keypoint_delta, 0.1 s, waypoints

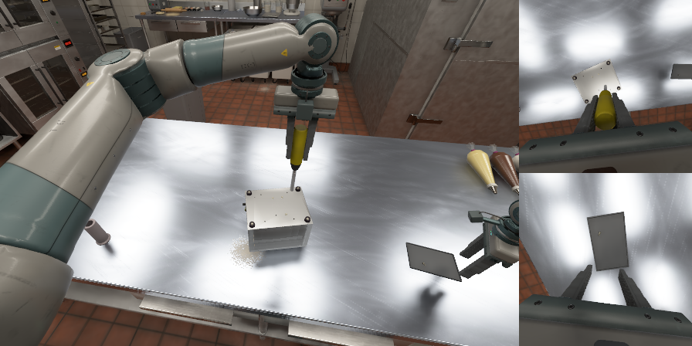R 632 677 303, 0 100 0, 57 0 82, 63. L 96 362 450, 0 100 0, 99 0 -15, 32. Camera 740, 0 69 72, 100 0 0

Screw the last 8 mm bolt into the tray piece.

R501500499500500505495500498 L500499500491500501510500498
